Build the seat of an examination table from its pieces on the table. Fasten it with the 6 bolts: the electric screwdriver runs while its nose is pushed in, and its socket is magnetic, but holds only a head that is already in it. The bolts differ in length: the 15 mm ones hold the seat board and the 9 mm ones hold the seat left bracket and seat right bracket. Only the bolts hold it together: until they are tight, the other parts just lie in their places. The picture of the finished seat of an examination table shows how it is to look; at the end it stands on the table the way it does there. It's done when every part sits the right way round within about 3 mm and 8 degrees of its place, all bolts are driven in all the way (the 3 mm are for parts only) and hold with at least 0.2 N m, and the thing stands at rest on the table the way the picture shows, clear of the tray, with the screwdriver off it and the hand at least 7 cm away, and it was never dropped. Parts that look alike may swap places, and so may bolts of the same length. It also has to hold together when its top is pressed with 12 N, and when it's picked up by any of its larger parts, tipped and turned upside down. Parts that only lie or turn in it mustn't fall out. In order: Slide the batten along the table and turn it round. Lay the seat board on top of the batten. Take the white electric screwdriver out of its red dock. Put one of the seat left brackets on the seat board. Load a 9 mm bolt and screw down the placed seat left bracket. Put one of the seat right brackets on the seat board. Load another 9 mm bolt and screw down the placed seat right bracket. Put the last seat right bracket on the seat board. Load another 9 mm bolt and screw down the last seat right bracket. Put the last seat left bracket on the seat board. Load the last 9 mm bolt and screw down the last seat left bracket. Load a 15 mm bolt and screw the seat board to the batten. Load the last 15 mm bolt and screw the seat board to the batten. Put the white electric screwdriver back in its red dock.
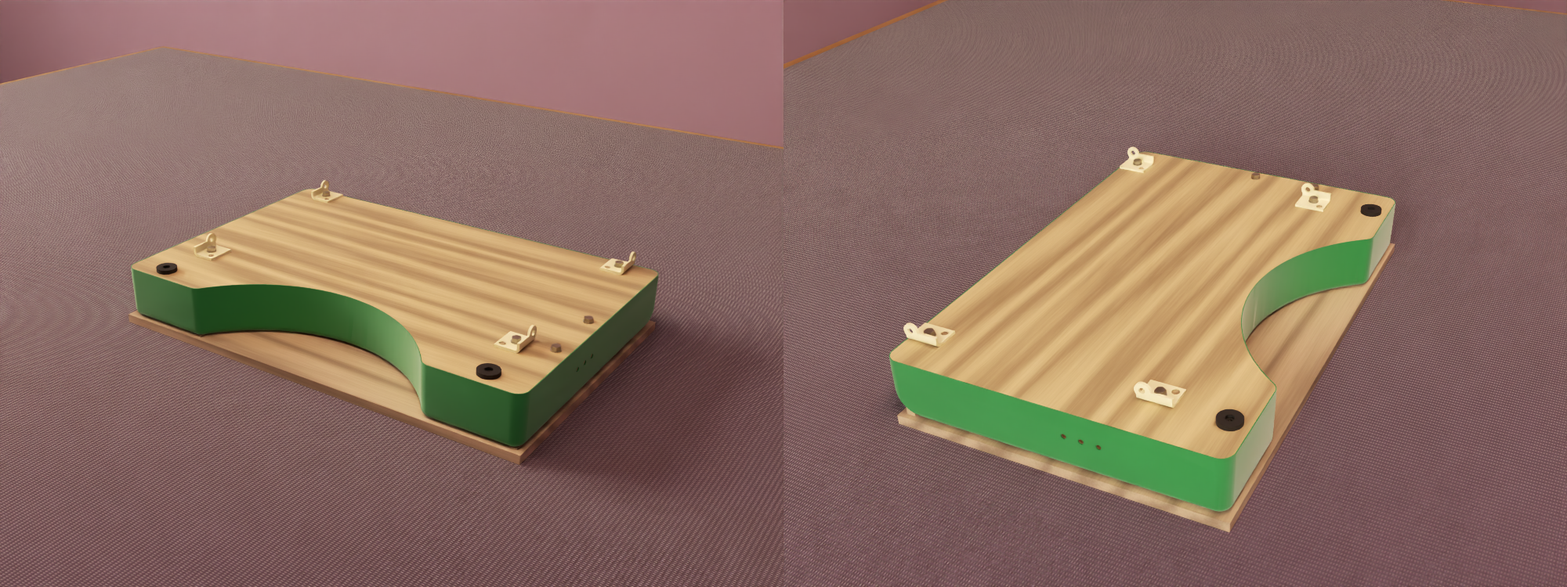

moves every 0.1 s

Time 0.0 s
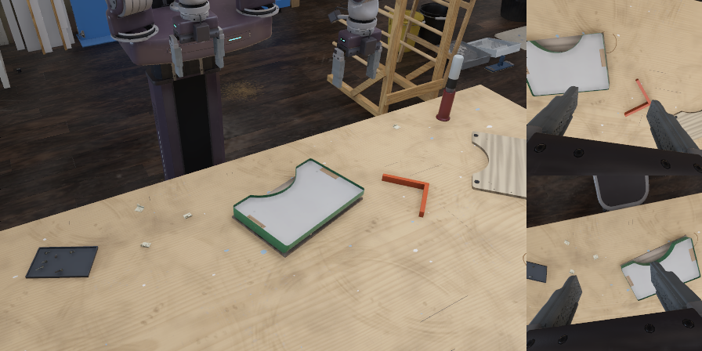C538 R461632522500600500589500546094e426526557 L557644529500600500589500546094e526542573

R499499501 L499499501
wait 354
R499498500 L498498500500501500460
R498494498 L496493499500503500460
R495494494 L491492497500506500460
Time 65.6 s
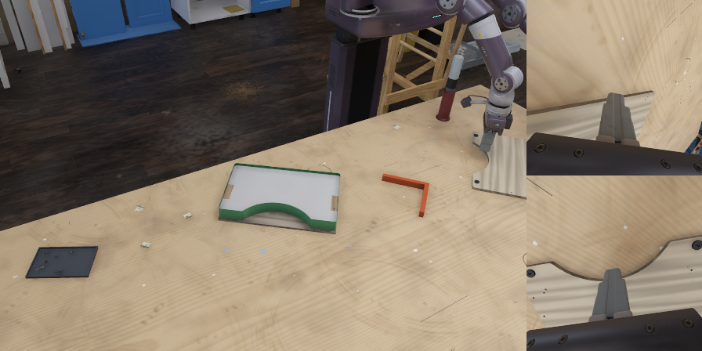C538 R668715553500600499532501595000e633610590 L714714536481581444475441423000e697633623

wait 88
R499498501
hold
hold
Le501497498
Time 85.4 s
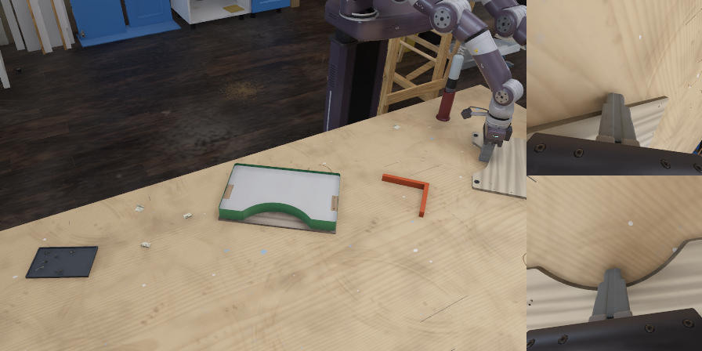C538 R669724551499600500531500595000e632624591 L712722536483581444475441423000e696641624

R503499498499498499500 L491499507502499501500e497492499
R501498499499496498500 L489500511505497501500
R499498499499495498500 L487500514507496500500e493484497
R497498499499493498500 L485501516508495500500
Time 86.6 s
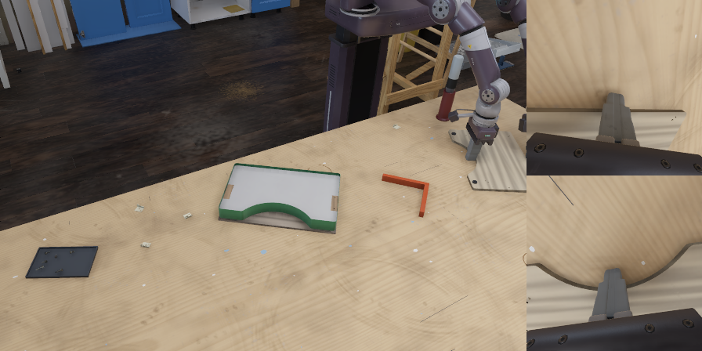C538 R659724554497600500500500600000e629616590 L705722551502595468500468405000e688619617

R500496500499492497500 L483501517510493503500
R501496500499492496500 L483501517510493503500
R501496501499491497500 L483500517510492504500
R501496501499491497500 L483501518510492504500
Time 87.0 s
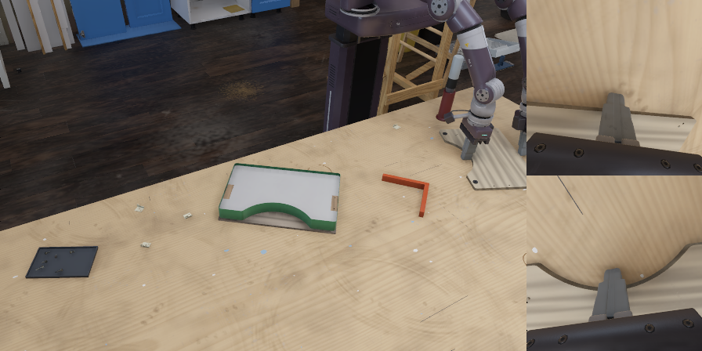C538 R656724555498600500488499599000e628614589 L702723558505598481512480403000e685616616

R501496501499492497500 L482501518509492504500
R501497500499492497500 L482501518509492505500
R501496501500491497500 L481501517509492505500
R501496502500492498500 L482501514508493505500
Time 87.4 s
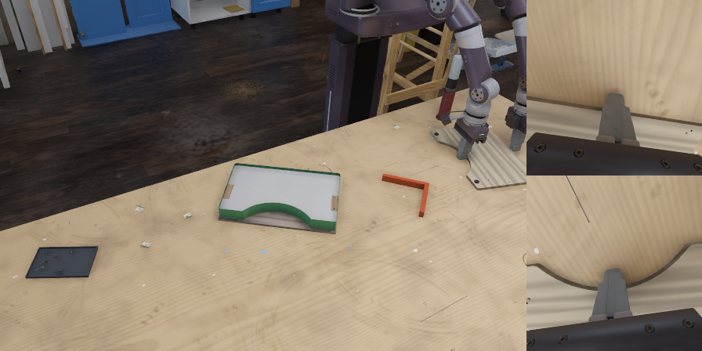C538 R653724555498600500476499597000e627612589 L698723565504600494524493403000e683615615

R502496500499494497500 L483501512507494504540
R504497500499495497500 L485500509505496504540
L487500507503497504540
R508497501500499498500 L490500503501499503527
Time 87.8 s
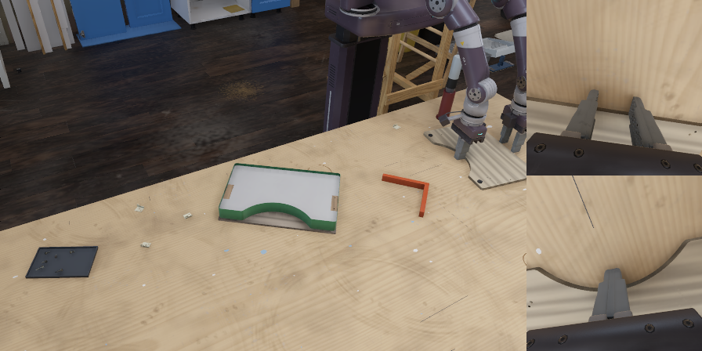C538 R652724555497600500470500595000e626612589 L695723568503600500530500405057e682615615

L491500500500500503500
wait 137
R507497501 L493500499
R506498500 L494499500
R503499500 L497499501
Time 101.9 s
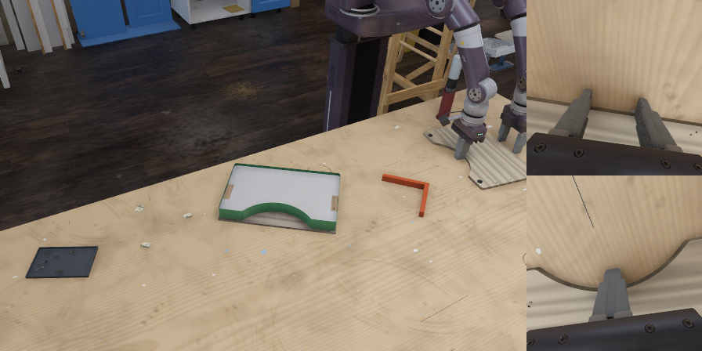C538 R652724555497600500470499595000e626612589 L695723568502600500530500405059e682615615

R499499500 L500499502
R498498500 L501499502
R497497501 L501500501
R498496501
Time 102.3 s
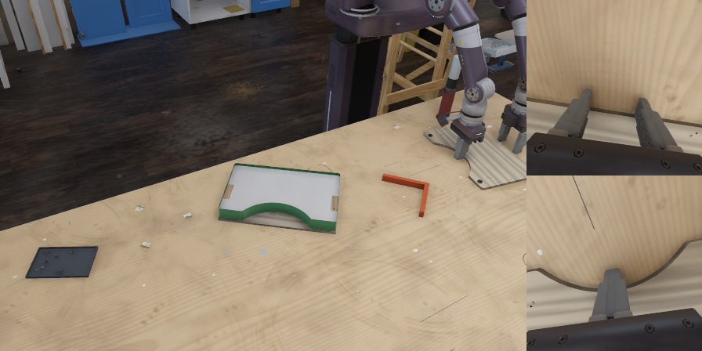C538 R651724555500600500470500595000e625610588 L696723569500600500530500405060e683615615

L499500501
hold
R500499501
R501499501
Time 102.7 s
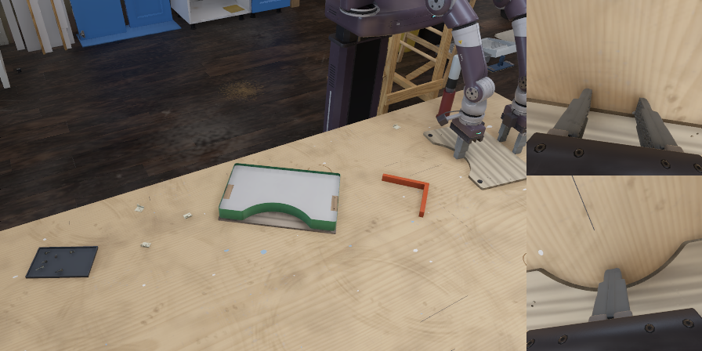C538 R651723555500600500470500595000e625610588 L696723569500600500530500405060e683615615

R502499502 L498499501
R502499502 L497499500
R502499501 L497499499
R504498501 L496500498
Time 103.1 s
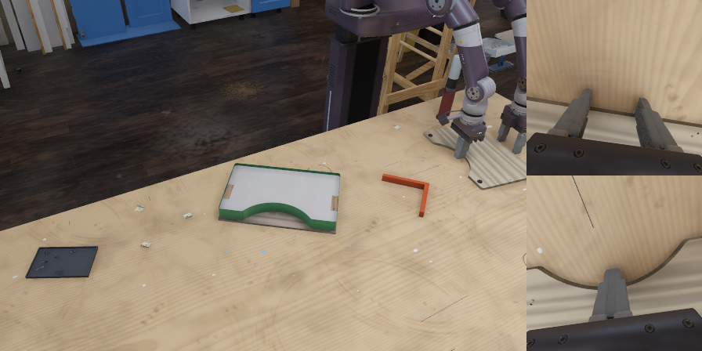C538 R652723555499600500470500595000e626610588 L695723569500600500530500405060e683616615

R506498501 L495500498
R507497501 L494500497
R508497502
L493500497
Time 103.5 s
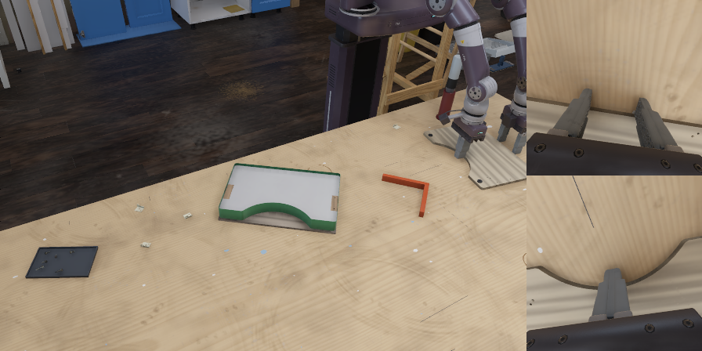C538 R652723555497600500470500595000e626611589 L695723568501600501530500405060e682616615

hold
hold
hold
hold
hold
hold
hold
hold
hold
hold
R508497501
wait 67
R508496501 L493499497
R507491501 L493495497
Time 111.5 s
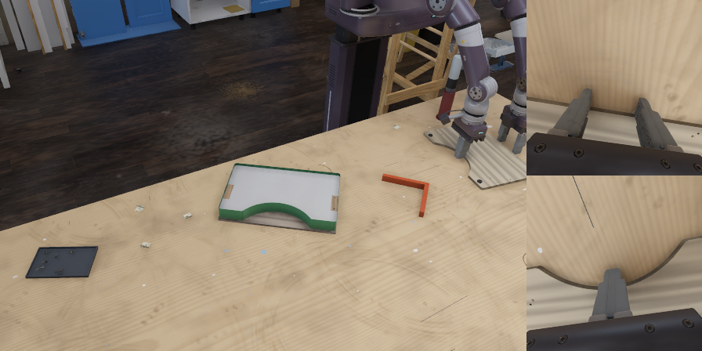C538 R652723555497600500470499595000e626611589 L695723568502600501530500405060e682616615

R507484501 L494488498
R506475502 L494477500
R505468502 L493470501
R505467502 L494468500
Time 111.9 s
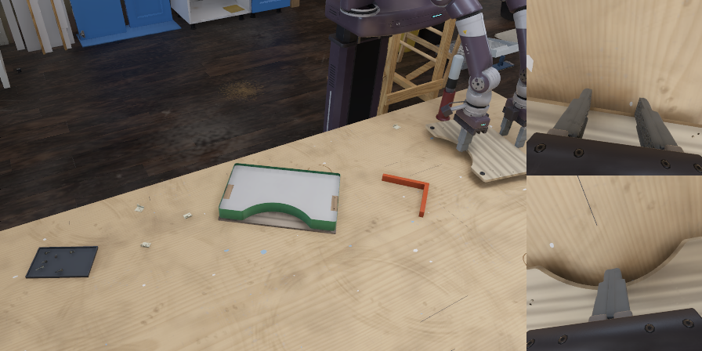C538 R652714555497600500470500595000e626602590 L695716568502600501530500405060e682608615

R506472501 L494472498
R507480501 L495479497
R507487501 L494486498
R507492502
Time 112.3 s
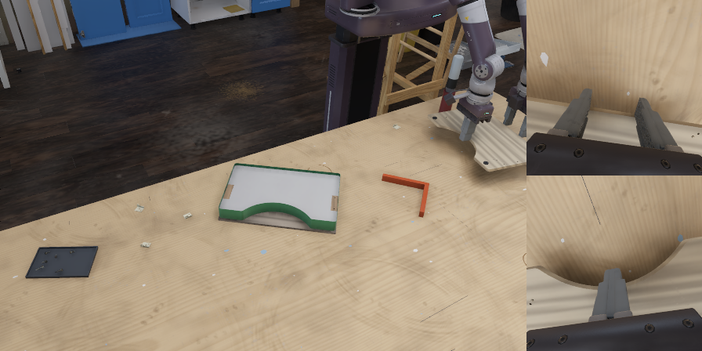C538 R652706555497600500470500595000e625595591 L695707568502600501530500405060e682601616

hold
R506497502
hold
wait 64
B500498500
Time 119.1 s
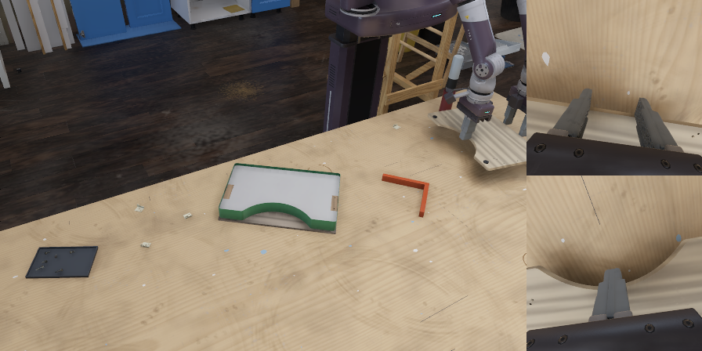C538 R652706555497600500470499595000e625595591 L695707568502600501530500404060e682600616

B499489500
B498480500
B498478499
B499487499
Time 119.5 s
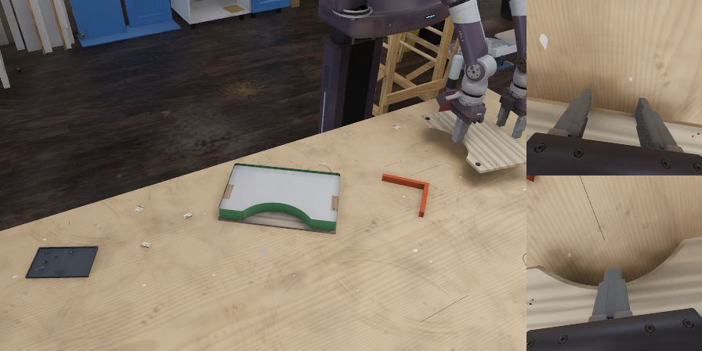C538 R644706552498600500470499595000e618595588 L687707565502600501529501404060e675600613

hold
hold
B500499500
hold
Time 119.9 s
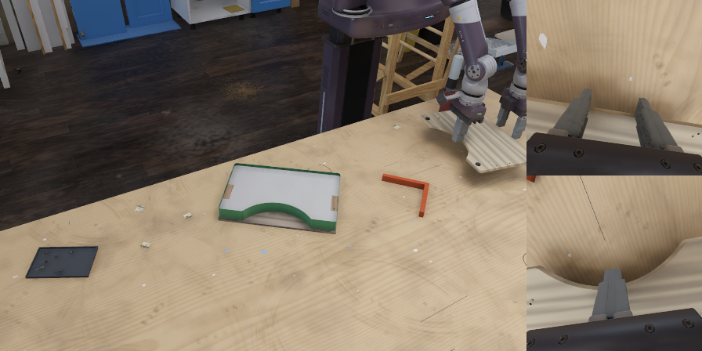C538 R645706553497600500470499595000e617595588 L689707566501600501530500404060e674600613

B500497500
B500496500
B499496500
B499496500
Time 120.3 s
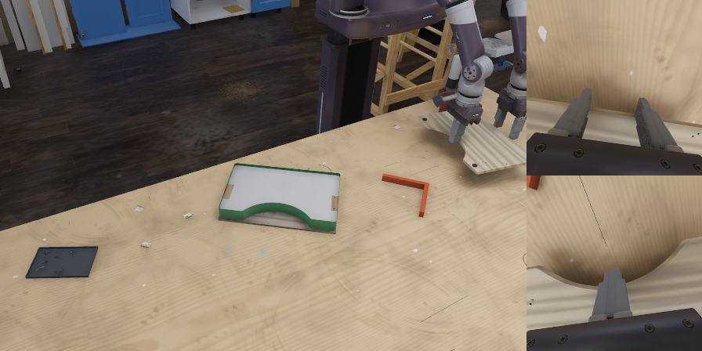C538 R642706552497600500470499595000e616595587 L686707564502600501529501404060e673600612

B500495500
B500494500
B499494500
B499493500
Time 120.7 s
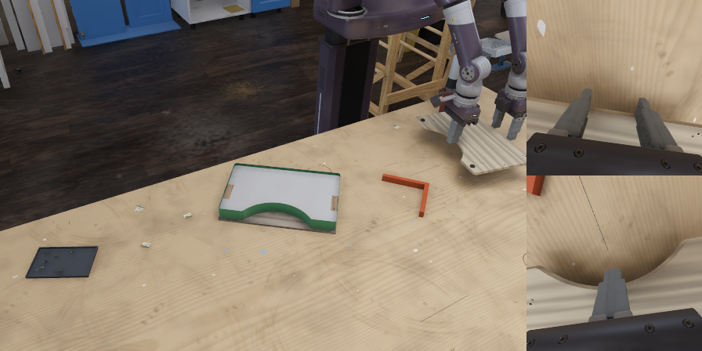C538 R640706551497600500470499595000e614595586 L684707564502600501529501404060e671600612

B499492500
B500492500
B500492499
B499492499
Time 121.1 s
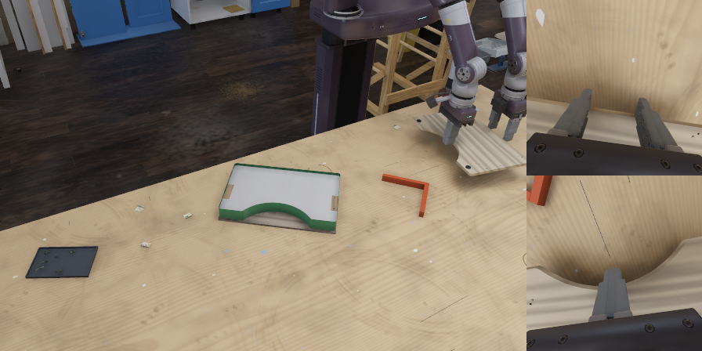C538 R637706549497600500470499596000e611595585 L680707562502600501529501404060e668600610

B499491500
B499491500
B499490500
B499490500
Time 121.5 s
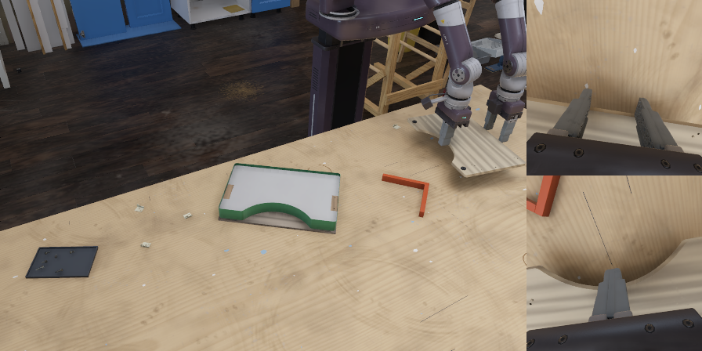C538 R633706548497600500470499595000e607595583 L677707561502600501529500404060e664600609

B499490500
B499490499
B499489500
B499489500
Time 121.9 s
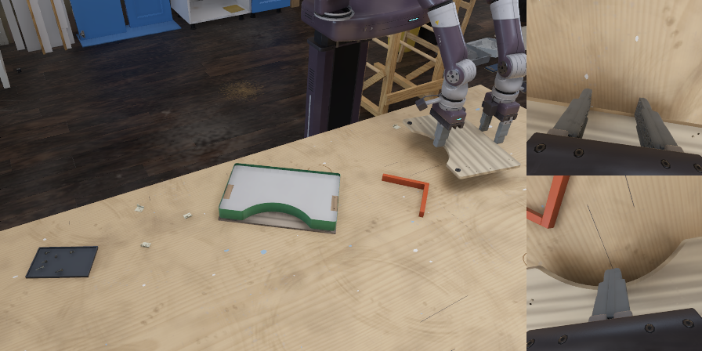C538 R629706546497600500470499596000e602595582 L672707559502600501529501404060e659600607

B499489500
B499489499
B499489500
B499489500
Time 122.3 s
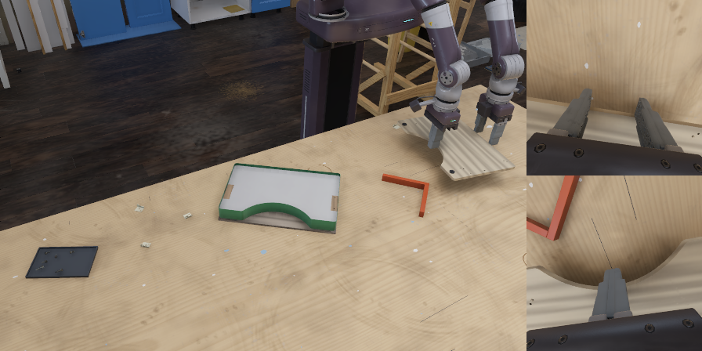C538 R624706544497600500470499596000e598595580 L668707557502600501529501404060e655600605

B499489500
B499489499
B499489499
B500489500
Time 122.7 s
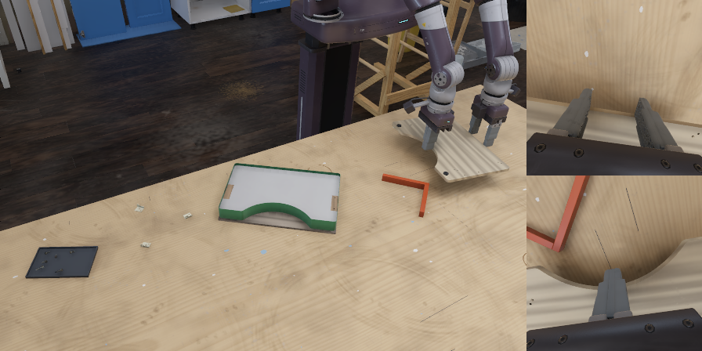C538 R619706542497600500471499596000e593595578 L663707555502600501529501404060e650600603

B500490500
B499490500
B499490500
B499490500
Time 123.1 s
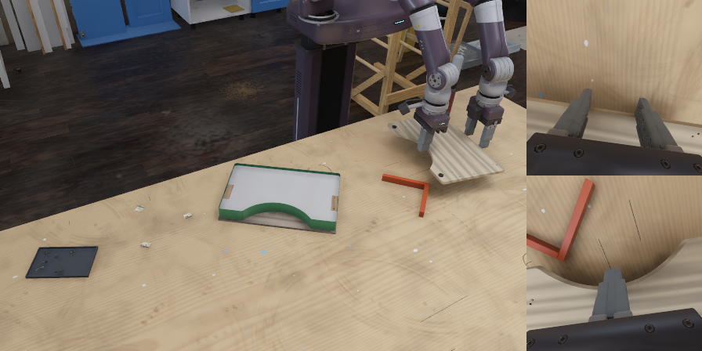C538 R615706541497600500471499596000e589595576 L659707553502600501529500404060e646600601

B499491500
B499491500
B499491499
B499492499
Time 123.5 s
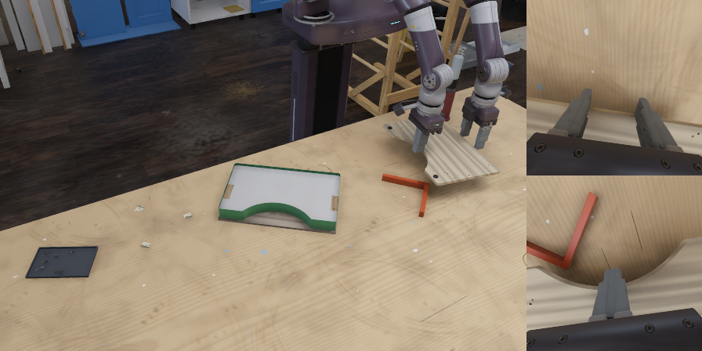C538 R611706539497600500471499596000e585595575 L655707552502600501529501404060e642600600

B500492500
B500493500
B499493500
B499494500
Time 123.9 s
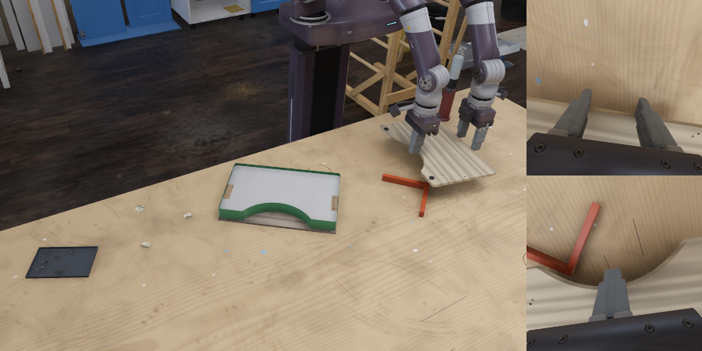C538 R609706538497600500471499596000e582595574 L652707551502600501529501404060e640600599

B499494500
B500495500
B500495500
B500496500
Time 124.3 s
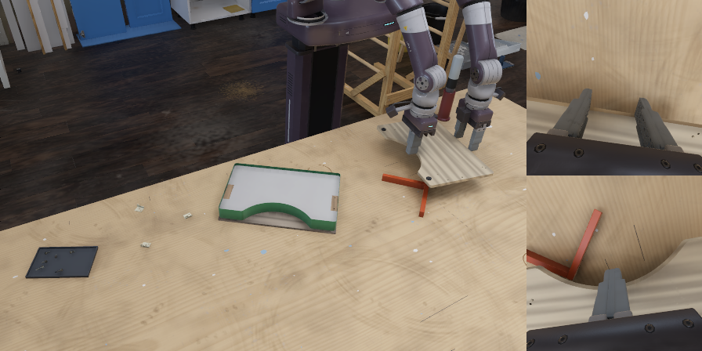C538 R606706537497600500471499596000e580595573 L650707550502600501529501404060e637600598

B499497500
B500497500
L494497499
B500498500
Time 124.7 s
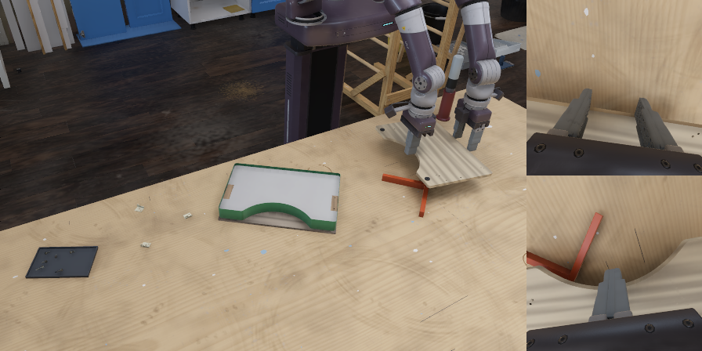C538 R605706537497600500471499596000e579595572 L649707549502600501529500404060e636600597

hold
B500499500
B499495499
B498486499
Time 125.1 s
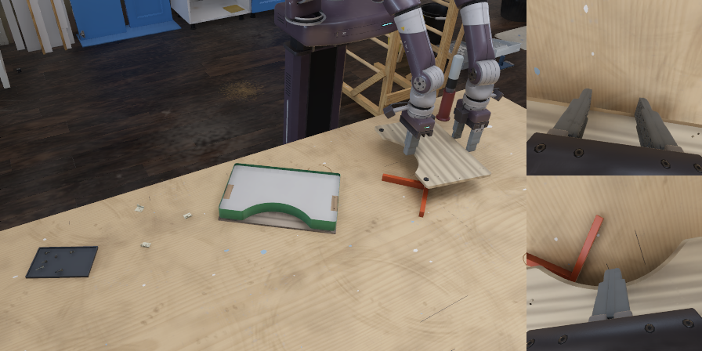C538 R604706536497600500471499596000e578595572 L648707549501600501529500404060e635600597

B498475500
B497466500
B496458499
B496450498
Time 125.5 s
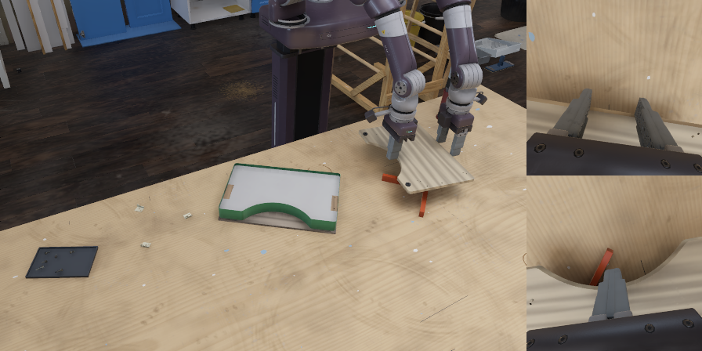C538 R589706530497600500471499596000e565595567 L633707543501600501528501404060e622600592

B495443498
B495438498
B494435499
B494433499
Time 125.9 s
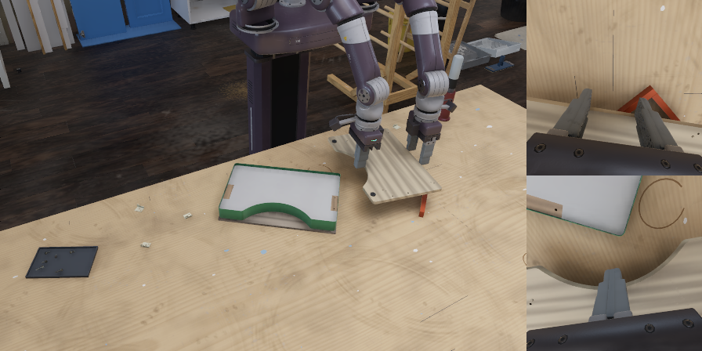C538 R563706520497600500472499596000e540595557 L607707532502600501528501404060e597600582

B494431498
B494431498
B494433498
B494437498
